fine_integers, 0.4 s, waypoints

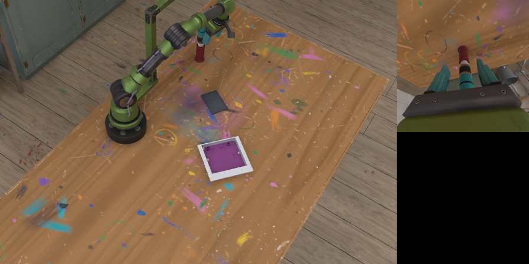R 78 503 178, -25 4 -97, -18 -98 0, 64. Camera 841 -889 1657, -29 51 -81, 83 56 6
7751,50303,17782,-30817,2746,4020,6417

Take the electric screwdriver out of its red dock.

6164,50576,17139,-30818,2746,4020,6417
